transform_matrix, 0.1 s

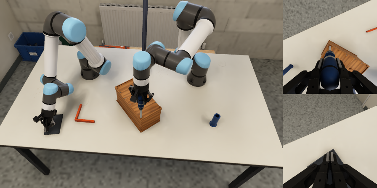R 599 -564 49, 47 -22 -85, -43 -90 -1, 2. L 541 23 328, 2 -1 -100, -38 -93 0, 34. Camera 1195 72 1197, -62 -5 -78, -8 100 0
right matrix: 0.768 -0.431 0.474 0.599 -0.370 -0.903 -0.220 -0.564 0.523 -0.006 -0.853 0.049; gripper: 0.002
left matrix: 0.927 -0.375 0.018 0.541 -0.375 -0.927 -0.006 0.023 0.019 -0.001 -1.000 0.328; gripper: 0.034

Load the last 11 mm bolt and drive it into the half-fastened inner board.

right matrix: 0.768 -0.430 0.475 0.599 -0.370 -0.903 -0.220 -0.564 0.523 -0.006 -0.852 0.050; gripper: 0.000
left matrix: 0.927 -0.376 0.018 0.542 -0.376 -0.927 -0.004 0.023 0.018 -0.002 -1.000 0.328; gripper: 0.024
